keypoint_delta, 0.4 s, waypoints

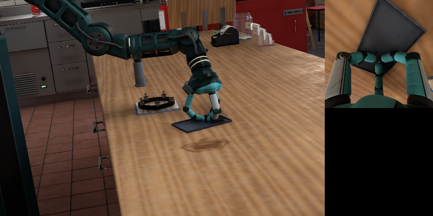R 86 434 1376, 0 100 0, -43 0 90, 15, tips 0 -16 136, 14 8 136, -14 8 136. Base. Camera 1194, -3 27 96, 99 11 0

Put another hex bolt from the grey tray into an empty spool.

R500502500495499508503499492t500505500i496498500m504498500 B500500500
